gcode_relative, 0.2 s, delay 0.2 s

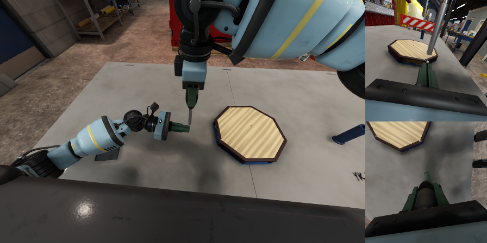R 460 2 285, 1 0 -100, -100 0 -1, 36. L 459 13 112, 1 -99 -15, -100 -1 2, 2. Base. Head 5 54. Camera 190 6 534, 58 5 -81, 9 -100 0

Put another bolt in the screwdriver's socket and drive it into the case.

T1 G91 G1 X0.0 Y0.1 Z0.0 A-0.5 B-0.1 C0.0 S0.0
T2 G91 G1 X0.0 Y0.0 Z0.0 A0.0 B0.0 C0.0 S0.2
